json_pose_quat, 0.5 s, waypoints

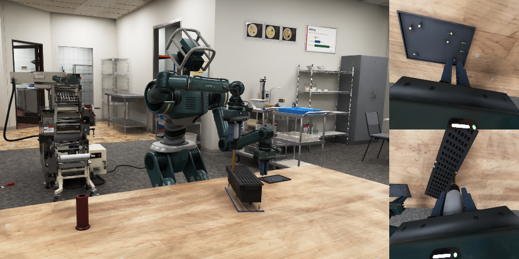R 545 -205 265, -1 -1 -100, 0 -100 1, 35. L 468 147 33, -1 -1 -100, -31 -95 1, 11. Base. Camera 1454 -1353 502, -70 70 -14, 71 71 2
{"right": {"position": [0.545, -0.205, 0.265], "rotation": [0.004, 1.000, 0.001, -0.003], "gripper": 0.035}, "left": {"position": [0.468, 0.147, 0.033], "rotation": [0.004, 0.987, -0.158, -0.002], "gripper": 0.011}, "base": [0.000, 0.000, 0.000]}

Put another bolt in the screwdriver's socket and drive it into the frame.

{"right": {"position": [0.547, -0.205, 0.263], "rotation": [0.004, 1.000, 0.001, -0.002], "gripper": 0.000}, "left": {"position": [0.469, 0.147, 0.027], "rotation": [0.000, 0.988, -0.154, 0.001]}}
